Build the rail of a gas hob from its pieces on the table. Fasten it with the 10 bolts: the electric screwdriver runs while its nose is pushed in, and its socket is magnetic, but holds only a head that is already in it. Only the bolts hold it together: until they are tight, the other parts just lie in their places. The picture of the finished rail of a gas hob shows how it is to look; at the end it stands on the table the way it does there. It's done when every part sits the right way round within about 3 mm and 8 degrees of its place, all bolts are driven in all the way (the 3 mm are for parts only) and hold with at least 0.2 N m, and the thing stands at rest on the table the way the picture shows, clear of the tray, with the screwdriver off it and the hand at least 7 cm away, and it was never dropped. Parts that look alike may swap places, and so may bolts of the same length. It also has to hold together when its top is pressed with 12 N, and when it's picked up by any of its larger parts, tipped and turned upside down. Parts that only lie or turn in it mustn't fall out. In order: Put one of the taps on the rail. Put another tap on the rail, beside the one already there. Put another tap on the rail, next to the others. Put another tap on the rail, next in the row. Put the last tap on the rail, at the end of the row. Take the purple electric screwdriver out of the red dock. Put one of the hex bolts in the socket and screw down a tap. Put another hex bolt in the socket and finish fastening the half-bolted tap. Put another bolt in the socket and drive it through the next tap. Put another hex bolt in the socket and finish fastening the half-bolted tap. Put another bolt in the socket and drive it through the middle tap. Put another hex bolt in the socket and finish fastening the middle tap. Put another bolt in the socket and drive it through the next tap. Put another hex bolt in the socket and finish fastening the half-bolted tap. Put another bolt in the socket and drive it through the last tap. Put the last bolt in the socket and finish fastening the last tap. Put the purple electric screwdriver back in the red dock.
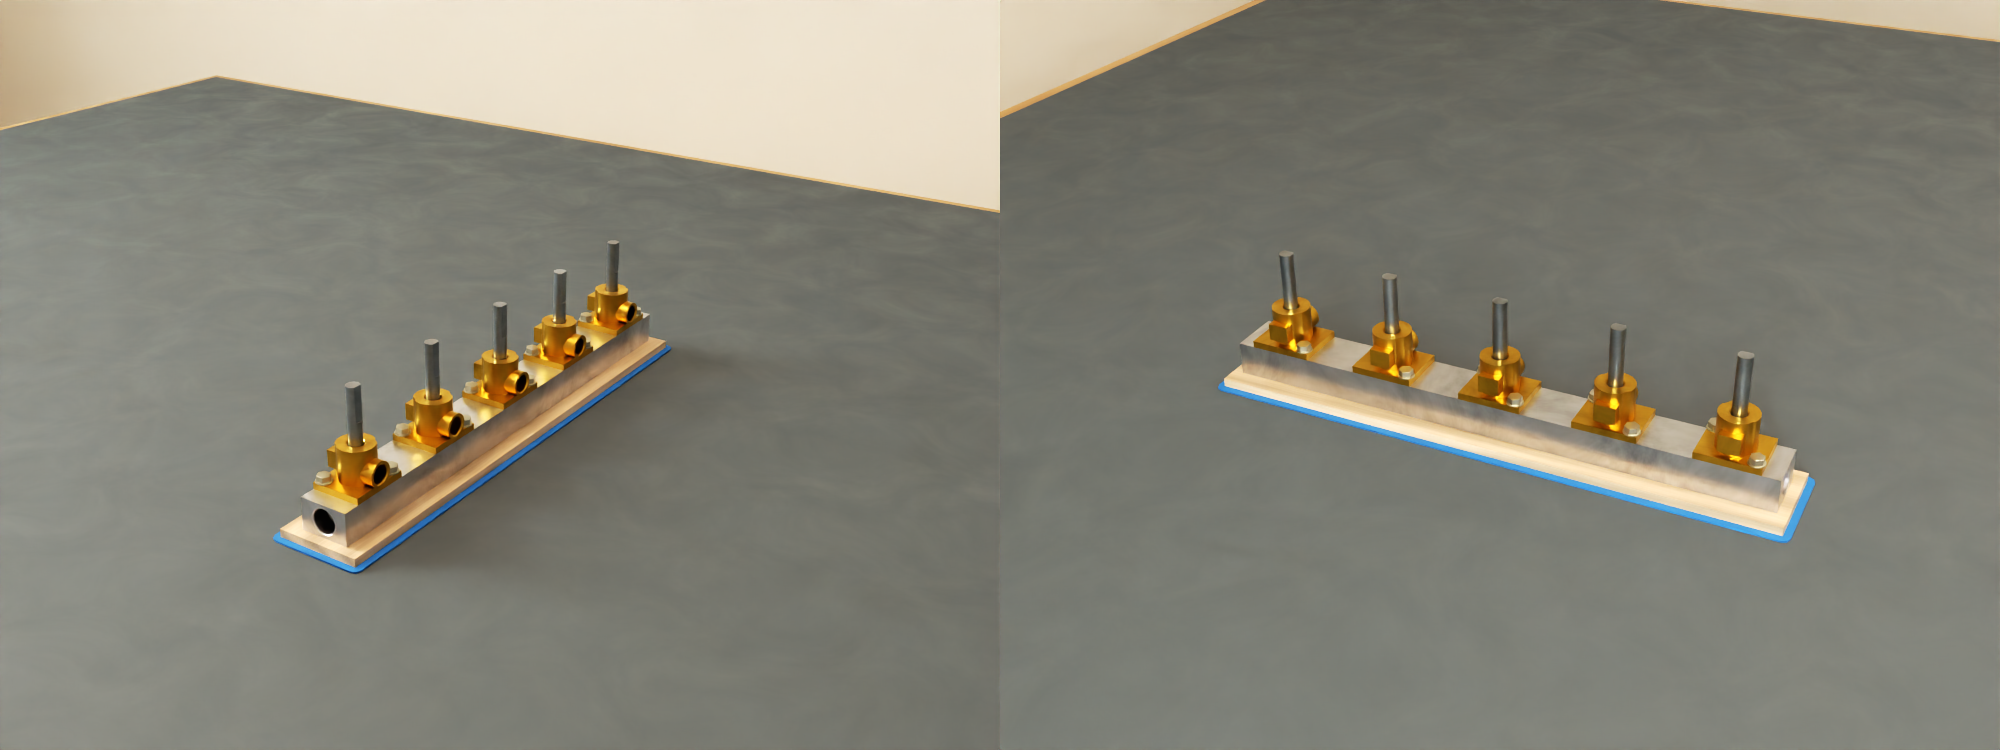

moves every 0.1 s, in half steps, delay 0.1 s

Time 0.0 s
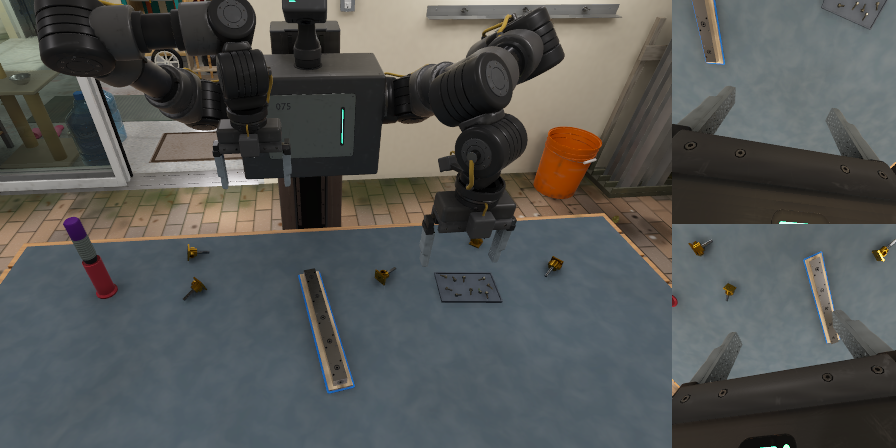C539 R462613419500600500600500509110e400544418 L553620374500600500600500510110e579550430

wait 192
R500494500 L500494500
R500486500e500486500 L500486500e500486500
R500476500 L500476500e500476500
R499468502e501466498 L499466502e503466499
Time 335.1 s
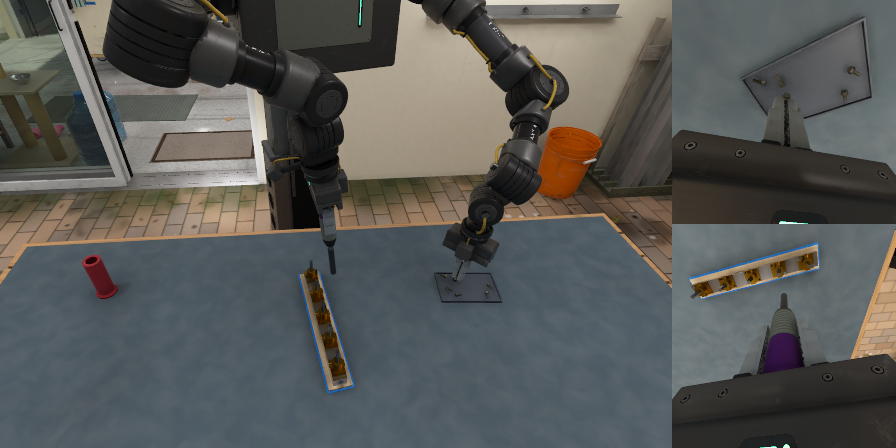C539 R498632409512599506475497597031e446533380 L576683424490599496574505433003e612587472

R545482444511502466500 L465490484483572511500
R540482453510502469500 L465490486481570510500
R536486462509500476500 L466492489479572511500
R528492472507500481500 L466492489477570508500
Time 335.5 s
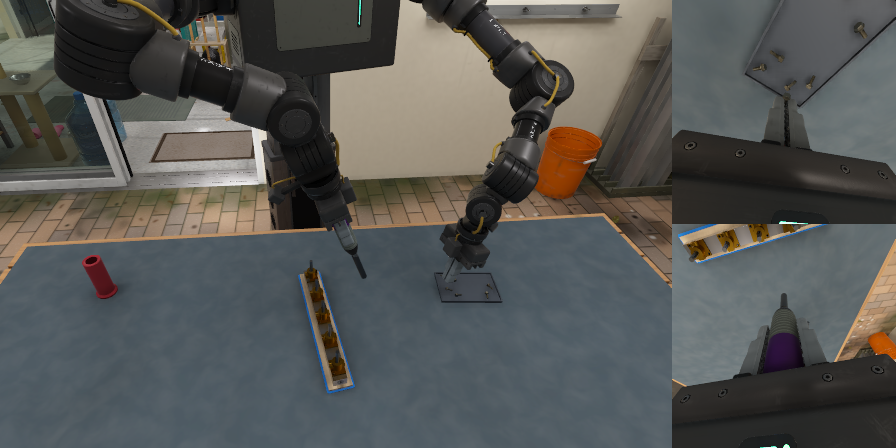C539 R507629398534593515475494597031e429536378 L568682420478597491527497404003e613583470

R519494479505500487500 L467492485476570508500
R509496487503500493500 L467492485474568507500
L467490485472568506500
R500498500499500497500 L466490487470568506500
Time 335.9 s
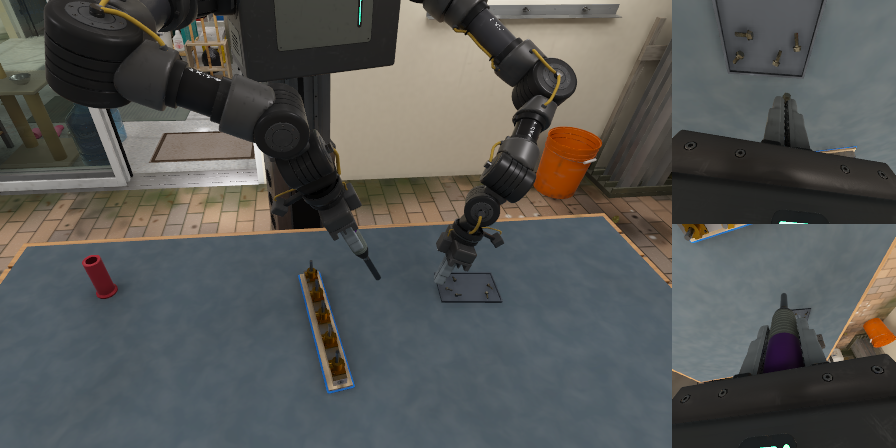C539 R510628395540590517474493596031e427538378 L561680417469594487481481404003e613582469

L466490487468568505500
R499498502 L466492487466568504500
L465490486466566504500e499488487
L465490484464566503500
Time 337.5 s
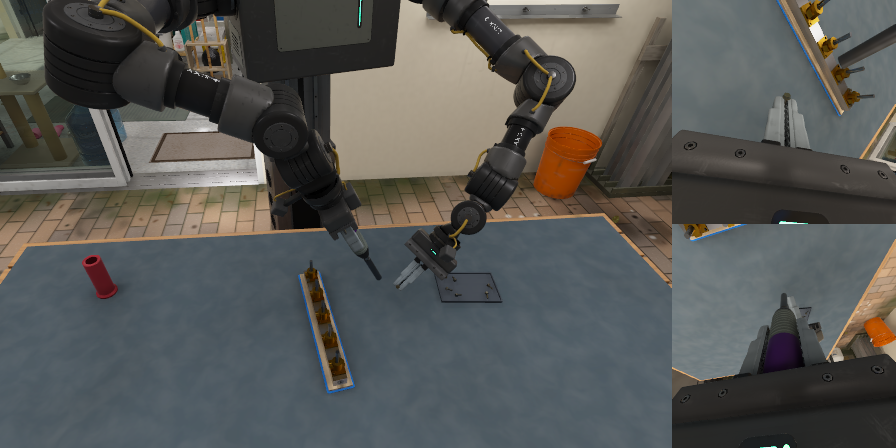C539 R510628395540590516474494596031e426539378 L535673406435572474432461562003e608578461

L470488488450544496500
L475490488455538495500
L478492491460532498500
L481494493470524499500
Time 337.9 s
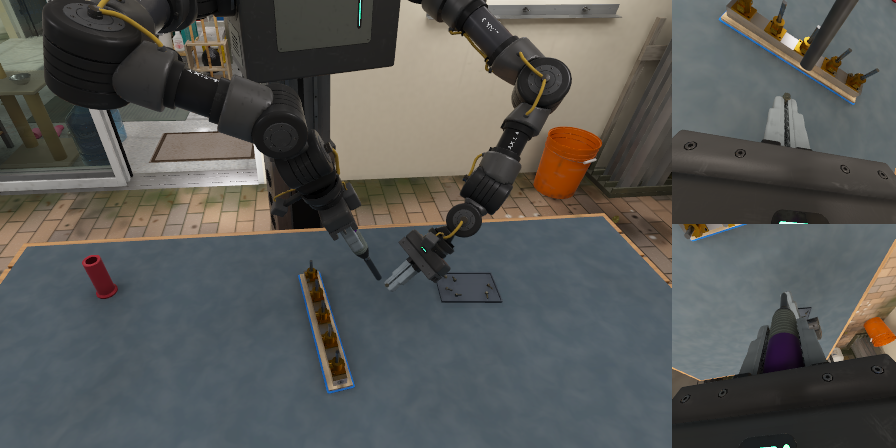C539 R510628395540590516474494596031e426539378 L530671403429565472453487588003e606578458

L486496497479516498500
L494498498488508498500
L498498499494504500500
hold
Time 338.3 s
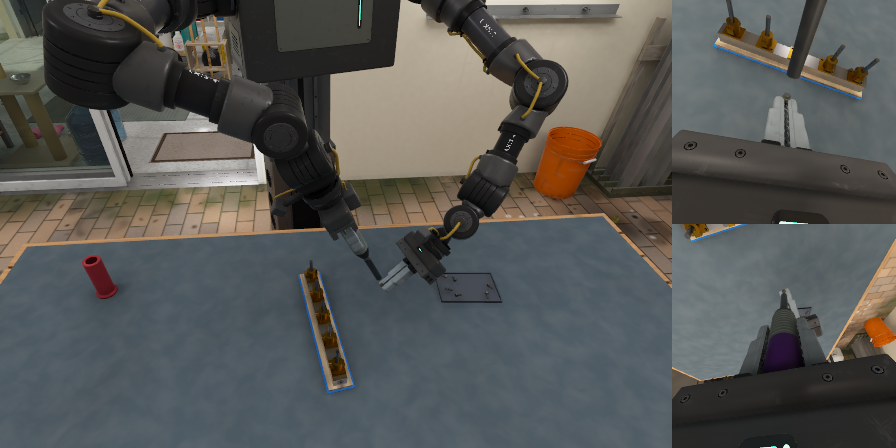C539 R510628395540590516474494596031e426539378 L528670403427562471463500593003e604579457

hold
hold
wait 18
R501506503
R505516504
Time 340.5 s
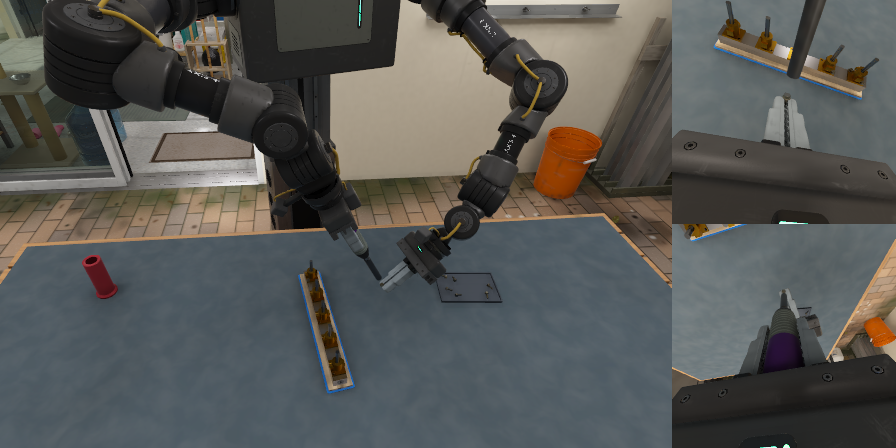C539 R510628395540590516474494596031e426539378 L528670403427561471463500593003e604579457

R507522505
R507518503e513508501
R505514504
R503508503
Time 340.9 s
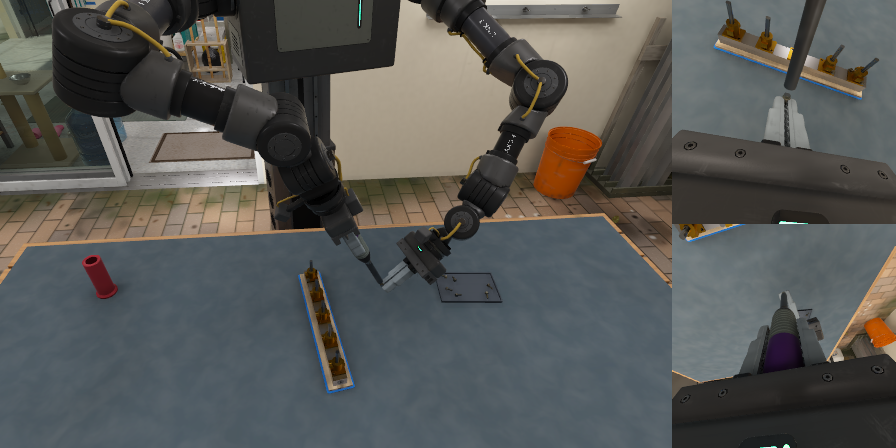C539 R511632396540590516474494596031e428541379 L528670403427561471463500593003e604579457

R503508503
R504504501
R504502501 L500498500
R504498501
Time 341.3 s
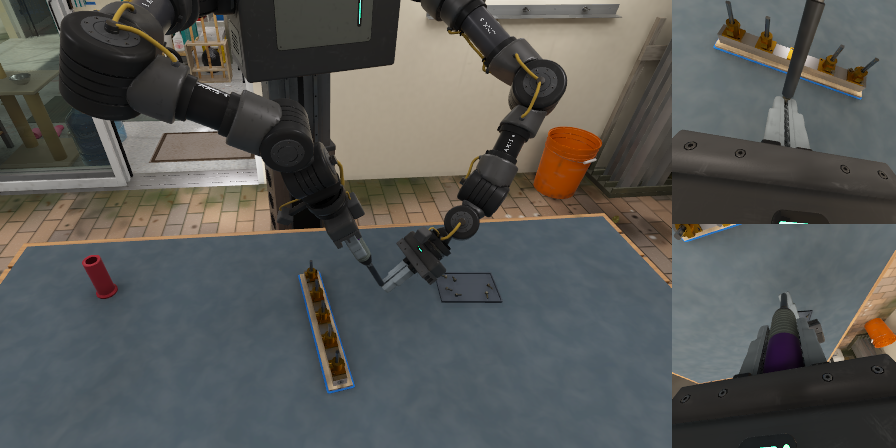C539 R512634396540590516474494596031e429542379 L528670403427561471463500593003e604579457

R500498504498494499500
R498500506493484497500 L497498501500500500500
R495502502490476494500
R495502496488470493500 L498498499
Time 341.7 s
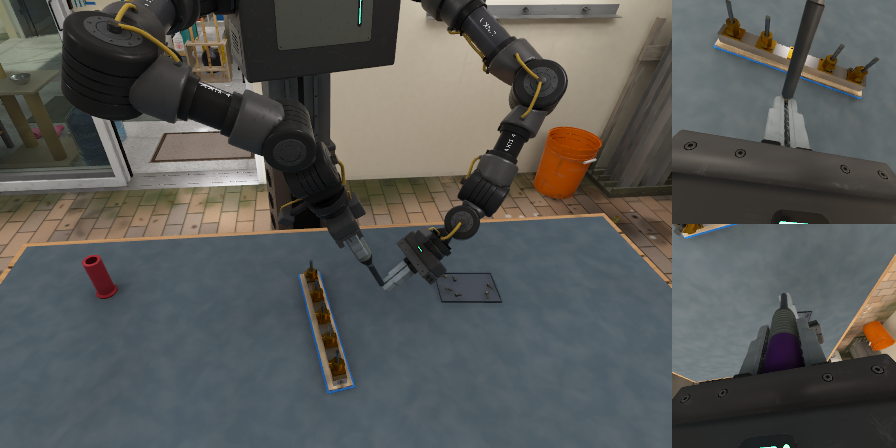C539 R512634397540590516470497595031e430542379 L528670403427562471463500593003e604579457

R502500494485464494500
R508498497481458495500
R507496503477452493500e520480499
R503496508474446490500
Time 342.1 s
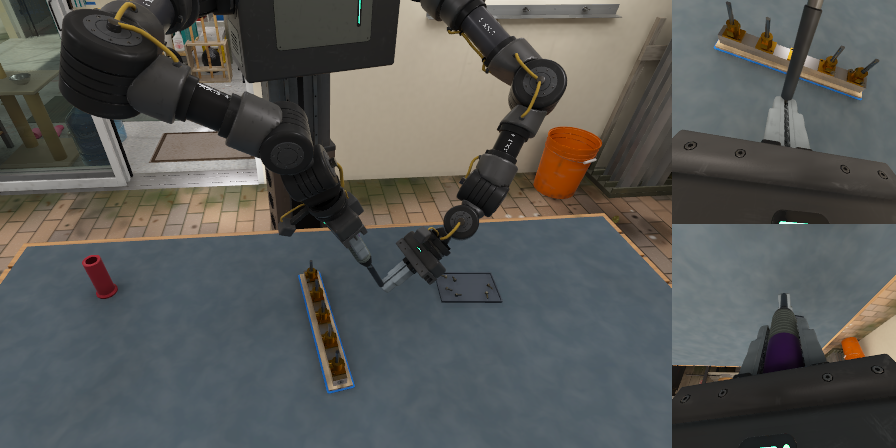C539 R512635396540590517448507585031e431541379 L527670402427562471463500593003e604579457

R498498506469432486500
R496498500463418484500
R496500499460406482500e511478500
R501498498455400483500
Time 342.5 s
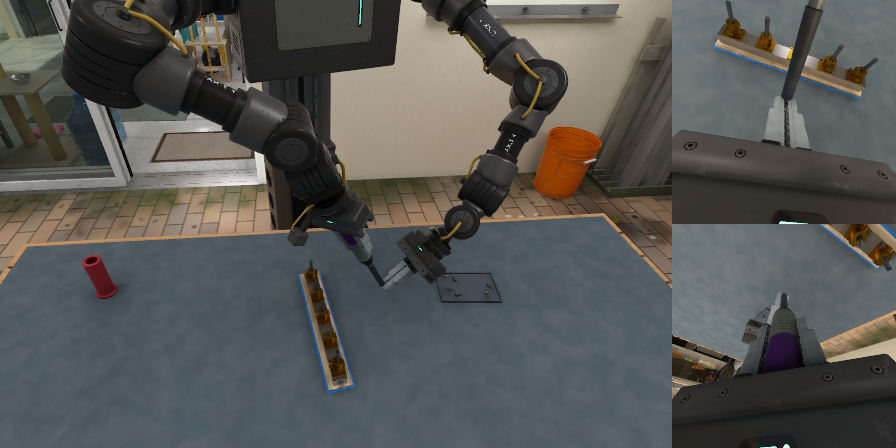C539 R512635397540590516415530543031e433537378 L528670403427562471463500593002e604579457

R503498499453396482500e508490501
R502498501453400482500 Le501498496
R500498500467430485500
R498496499484466492500
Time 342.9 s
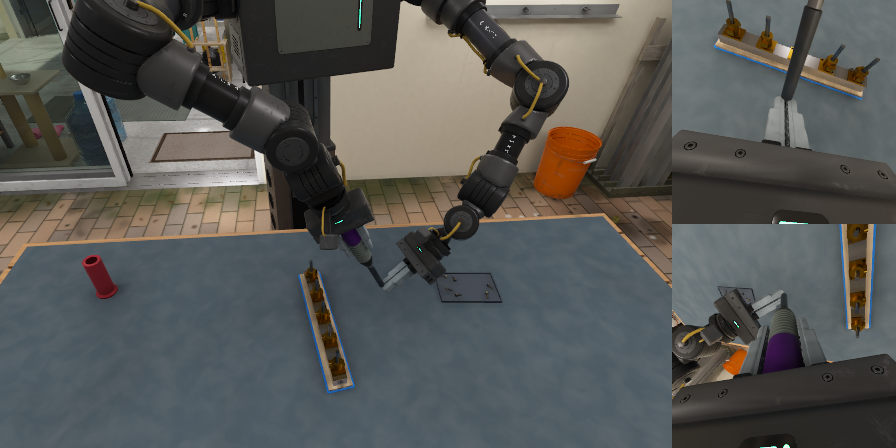C539 R513635396540590516415543471031e435534379 L528670403427562471463500593002e604578457

hold
hold
hold
hold
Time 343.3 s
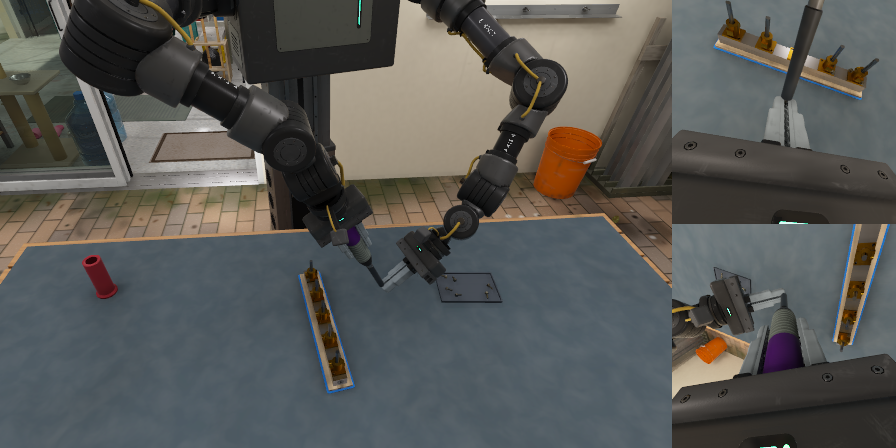C539 R512635396540590516418543463031e435534379 L528670403427562471463500593003e604578457

hold
R500498500
hold
hold
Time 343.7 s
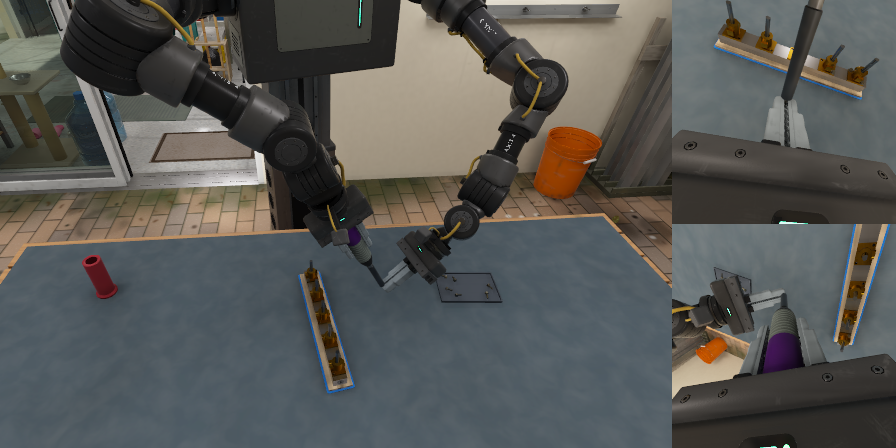C539 R513635396540590516418543463031e435534379 L528670403427562471463500593003e604578457

hold
hold
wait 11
L500500500500500500514
L500500500500500500512
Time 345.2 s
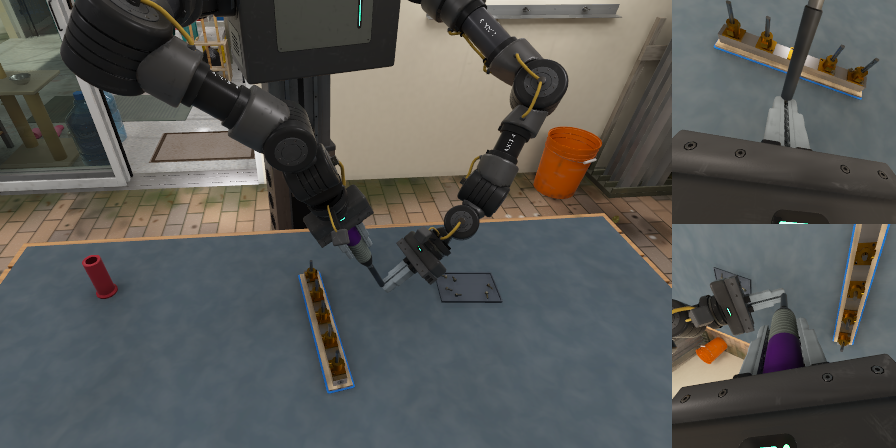C539 R513635396540590517418543463031e435534379 L528670403427562471463500593003e604578457

hold
hold
hold
R494490500499502502500 L507496505
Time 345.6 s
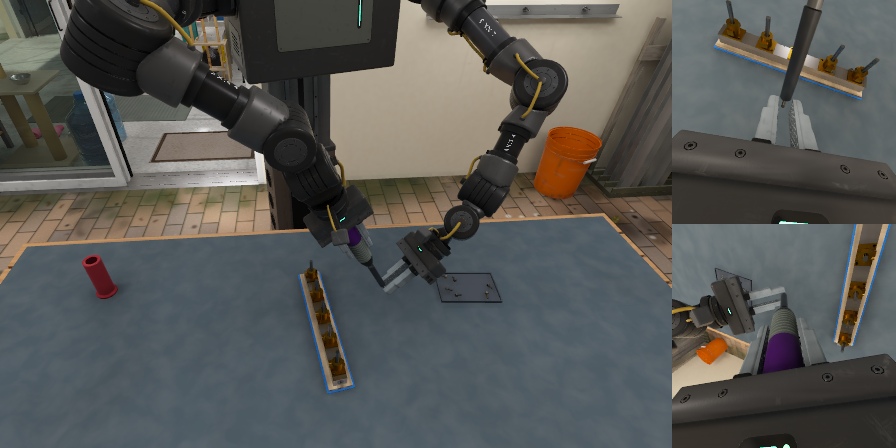C539 R513635396541590516418544463031e435534379 L528670403427562471463500593015e604578457

R487476499501506503500 L520490510500500500495
R478472500505520508500 L547492516502500490500e533478515
R473480504513538516500 L572498524507502477500e541466516
R469492509517554524500 L593508525513504460500
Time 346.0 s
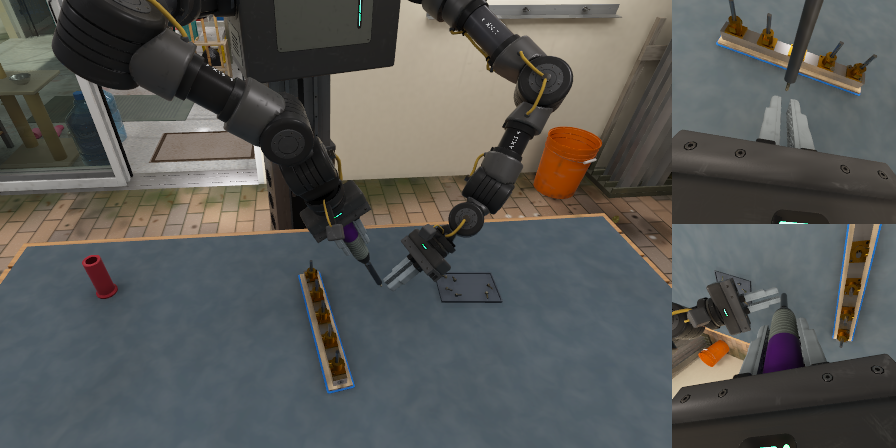C539 R510631396538591515413541472031e433531379 L534669405430565472463500593009e609575459

R468498511518564526500 L608520527519506445500e520444488
R465500512516570525500 L620526527521508433500
R465500514516570525500 L621528530524508432500e490458470
R465500514512572524500 L618522526523508434500e479474471
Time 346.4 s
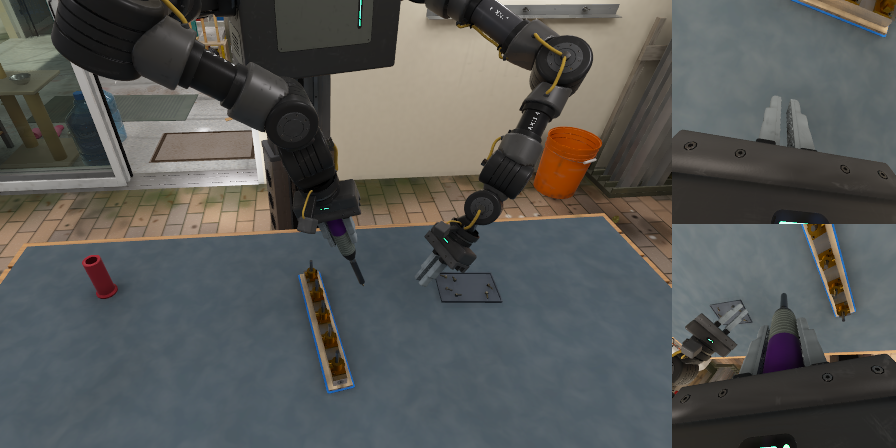C539 R504631398529595511405528510031e434530379 L552672410452586481466502594009e612567457

R466500515510572525500 L611522528522506438500e472494472
R466498515508572524500 L592524523518506447500e465504474
R466498515507572522500 L566534517514504463500e464524482
R465500512505574521500 L539536511509502478500
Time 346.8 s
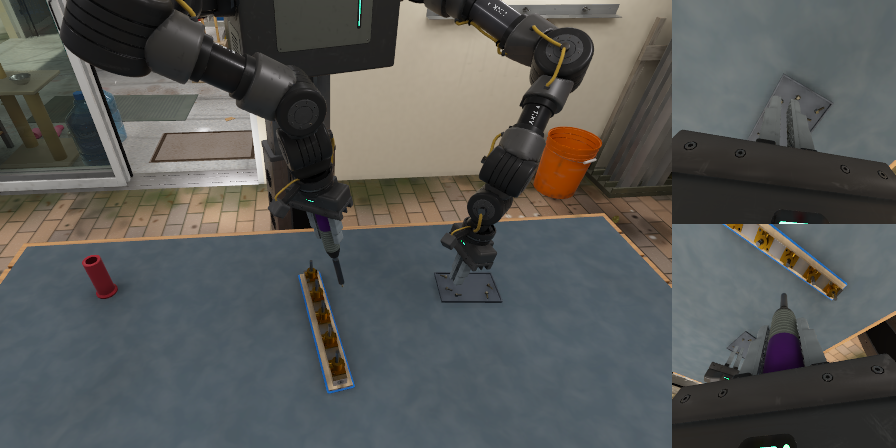C539 R497631401517598506418510556031e437528379 L574677415490599496471501596009e608564452

R465504512503572520500 L517534506504502489500
R469508514499568519500 L502520501
R473514513498562516500 L500510500501500498500
R482528512498546512500 L500502500
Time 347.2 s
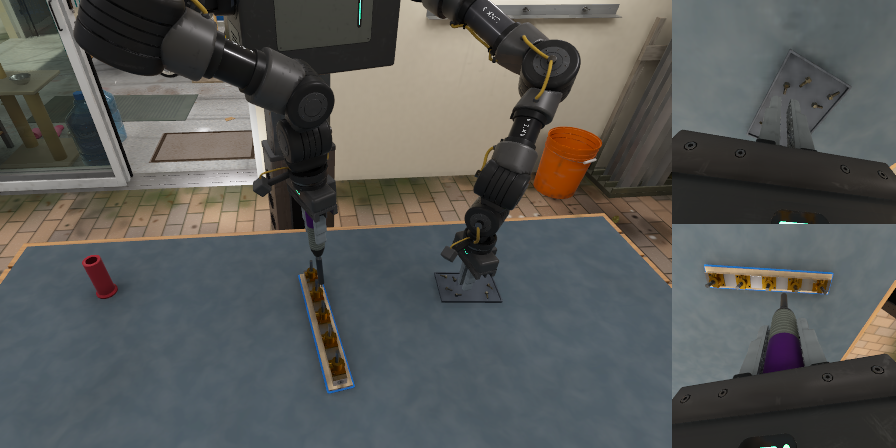C539 R490632403505600502454500589031e441529379 L579683416500600500473500596009e603568451

R492544510498528506500
R497548507499512504500e518536503
R500540506
R501522503
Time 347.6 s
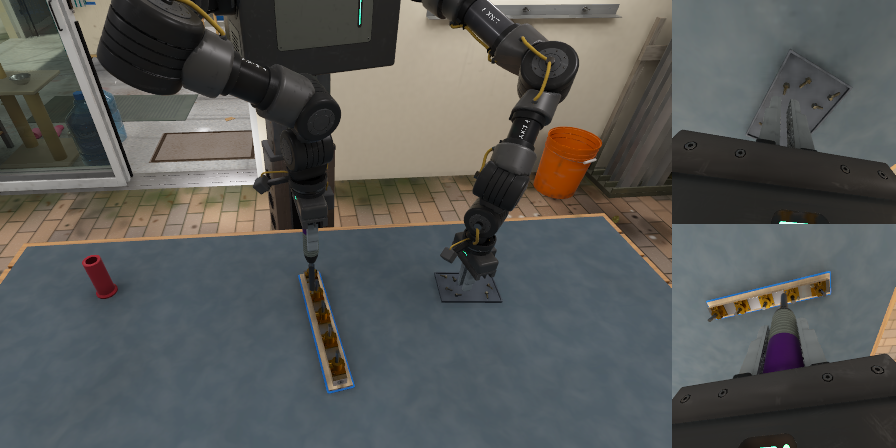C539 R488641405499600500476500597031e446536380 L579683416500600500472500596009e603569450

R501508503
hold
hold
hold
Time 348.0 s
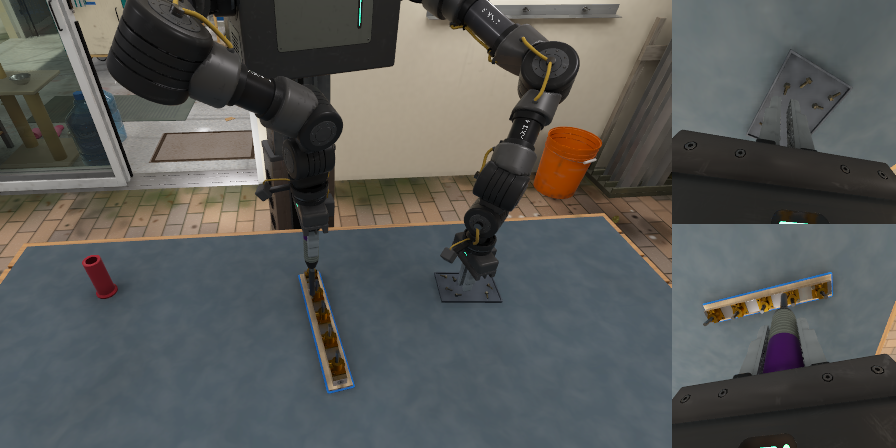C539 R488643405499600500475500597031e446538380 L579683416500600500472500596009e603569450

hold
hold
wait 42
R500502500 L500508500500502500500
R501510503501500498500 L500518500500504500500
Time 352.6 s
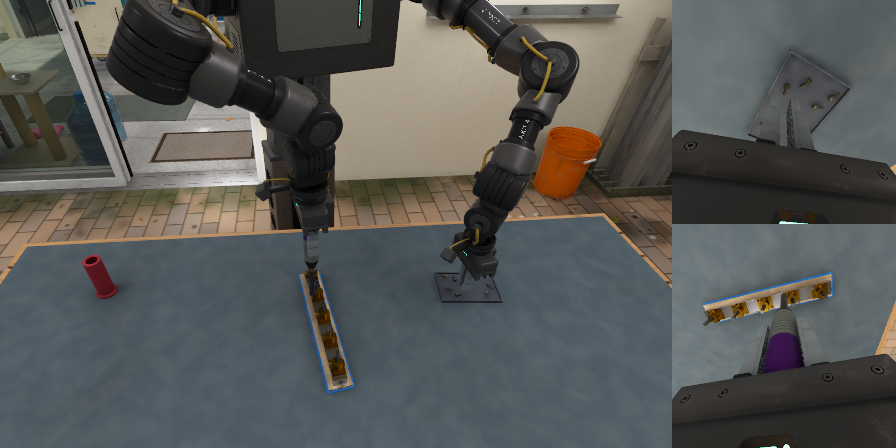C539 R488643405499600500475500597031e446538380 L579683416500600500473500596009e603569450

R501514503 L499526502500506500500
R502512501 L497526501500506500500
L497522501
R504502501 L500518500
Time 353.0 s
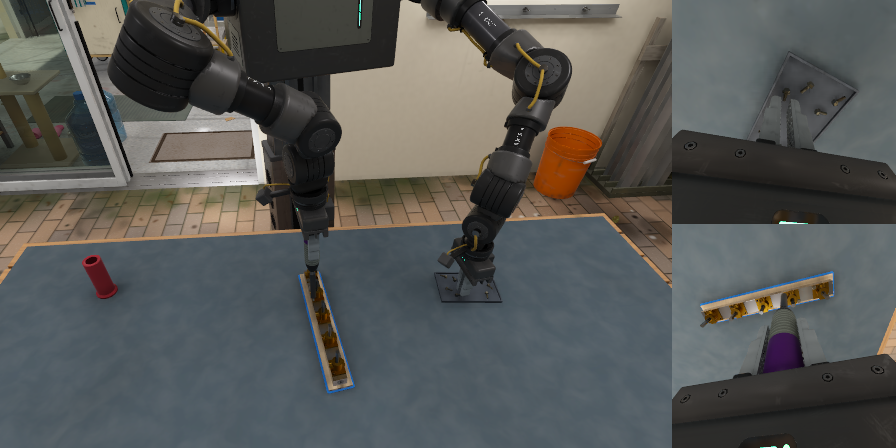C539 R489646405500600500475500597031e446540380 L578688416500600501476500597009e601572450

R500500504 L500514500
R500500506 L499514502
R496500505 L499510502
R494500500
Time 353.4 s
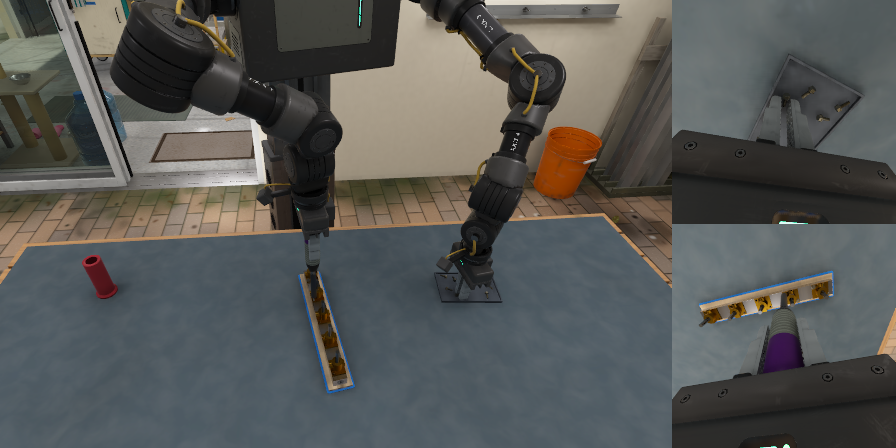C539 R489646406500600500475500597031e446540380 L578691416500600500476500597009e599575450

R499498497 L500502500
R503498497
R504498501501500503500
R502498505
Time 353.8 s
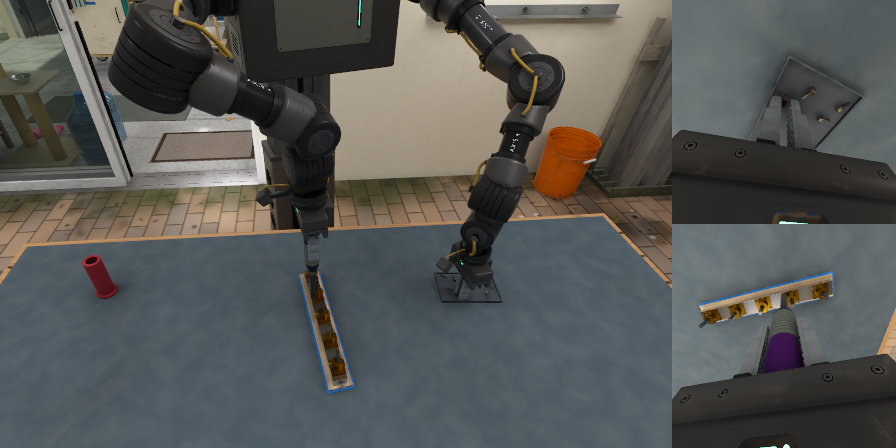C539 R489646406500600501475499597031e446540380 L578691416500600500476500597009e599575450

R499500504
R494500498
R497500497
R503498497
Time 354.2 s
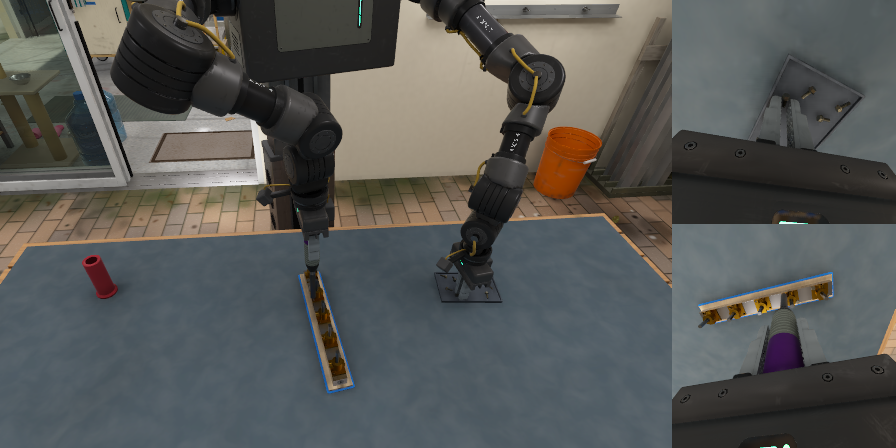C539 R488646406500600500475500597031e446541380 L578691416500600500476500597009e599575450

R504498501
R502498507
R496498505
R494498498
